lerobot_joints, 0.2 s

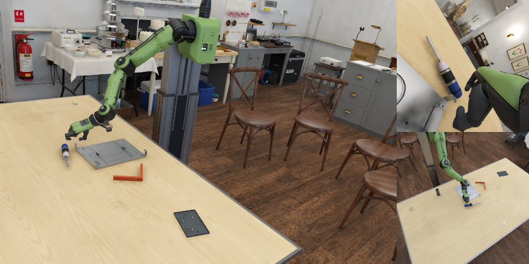R joints -22 50 55 -55 87, 121 -719 810, -40 -23 -89, 14 -97 19, 25, tips 17 19 107, 16 74 108, 7 43 74, -10 40 66. Torso joints 831. Base. Camera 1750 -1150 1657, -74 54 -40, 53 84 15
{"j1.pos": -22.4, "j2.pos": 50.2, "j3.pos": 55.5, "j4.pos": -54.9, "j5.pos": 86.5, "grip.pos": 26, "thumb_x.pos": 16.8, "thumb_y.pos": 19.2, "thumb_z.pos": 106.7, "index_x.pos": 16.3, "index_y.pos": 74.4, "index_z.pos": 107.9, "middle_x.pos": 6.5, "middle_y.pos": 43.2, "middle_z.pos": 74.2, "ring_x.pos": -9.9, "ring_y.pos": 40.3, "ring_z.pos": 65.8, "t1.pos": 830.5, "forward.pos": 0.0, "left.pos": 0.0, "turn_left.pos": 0.0}

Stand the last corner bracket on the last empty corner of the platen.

{"j1.pos": -23.6, "j2.pos": 50.6, "j3.pos": 56.7, "j4.pos": -55.3, "j5.pos": 87.4, "grip.pos": 26, "thumb_x.pos": 16.6, "thumb_y.pos": 19.6, "thumb_z.pos": 106.5, "index_x.pos": 16.0, "index_y.pos": 74.5, "index_z.pos": 107.8, "middle_x.pos": 6.5, "middle_y.pos": 43.3, "middle_z.pos": 74.3, "ring_x.pos": -9.9, "ring_y.pos": 40.3, "ring_z.pos": 65.9, "t1.pos": 830.5, "forward.pos": -0.1, "left.pos": 0.0, "turn_left.pos": 0.0}
